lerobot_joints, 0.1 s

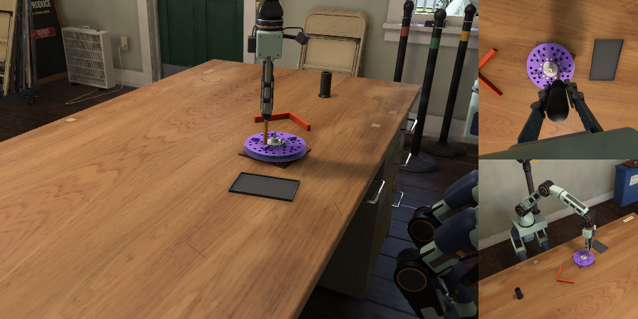R joints -30 44 -1 73 1 63 3, 560 292 148, 1 0 -100, -43 90 0, 32. Torso joints 306. Base. Camera 110 1312 509, 42 -81 -42, -89 -46 1
{"j1.pos": -29.8, "j2.pos": 44.2, "j3.pos": -1.4, "j4.pos": 72.5, "j5.pos": 1.1, "j6.pos": 62.9, "j7.pos": 2.8, "grip.pos": 23, "t1.pos": 305.8, "forward.pos": 0.0, "left.pos": 0.0, "turn_left.pos": 0.0}

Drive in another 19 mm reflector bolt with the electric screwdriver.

{"j1.pos": -29.9, "j2.pos": 44.3, "j3.pos": -1.4, "j4.pos": 72.4, "j5.pos": 1.1, "j6.pos": 63.1, "j7.pos": 3.0, "grip.pos": 0, "t1.pos": 305.6, "forward.pos": 0.0, "left.pos": 0.2, "turn_left.pos": 0.0}
